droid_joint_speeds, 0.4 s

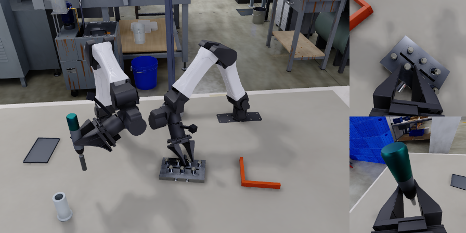R joints 23 11 100 61 158 -99, 442 -328 235, 41 -83 -38, -90 -44 0, 30. L joints 62 24 109 39 127 -103, 361 30 38, 57 20 -80, 31 -95 -1, 31. Camera 1211 -80 847, -81 6 -58, 8 100 -1

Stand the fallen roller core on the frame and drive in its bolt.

[0.00, 0.00, 0.00, 0.00, 0.00, 0.00, 0.73, 0.00, -0.07, -0.09, 0.13, 0.00, 0.00, 0.58]
